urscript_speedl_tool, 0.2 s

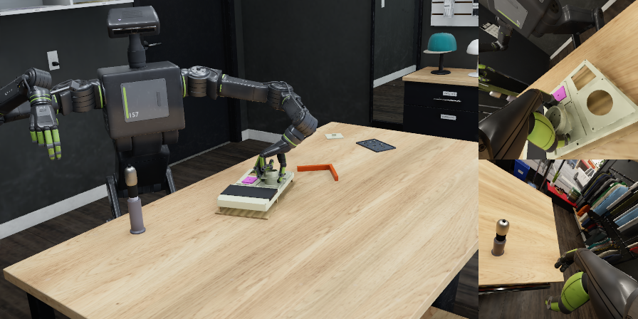R -568 468 1537, -1 100 0, 34 0 -94, 56, tips 15 11 124, 24 82 126, 6 82 126, -9 40 66, -21 39 59. L 66 668 1747, -12 97 -19, 96 7 -28, 39, tips 15 -17 125, 24 -72 126, 6 -70 125, -10 -41 61, -21 -40 55. Base. Camera 731, -2 32 95, 100 6 0

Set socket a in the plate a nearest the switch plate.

speedl(in_tool([0.000, 0.000, 0.000, 0.00, 0.00, 0.00]), a=5) # right
rq_move(105) # right
set_thumb([0.000, 0.000, 0.000]) # right
set_index([0.000, 0.000, 0.000]) # right
set_middle([0.000, 0.000, 0.000]) # right
set_ring([0.000, 0.000, 0.000]) # right
set_little([0.000, 0.000, 0.000]) # right
speedl(in_tool([0.000, 0.000, 0.000, 0.03, -0.02, 0.00]), a=5) # left
rq_move(154) # left
set_thumb([0.001, 0.021, 0.001]) # left
set_index([0.002, -0.012, 0.002]) # left
set_middle([0.001, -0.012, 0.003]) # left
set_ring([0.000, 0.000, 0.000]) # left
set_little([0.000, 0.000, 0.000]) # left
set_base([0.000, 0.000, 0.00])
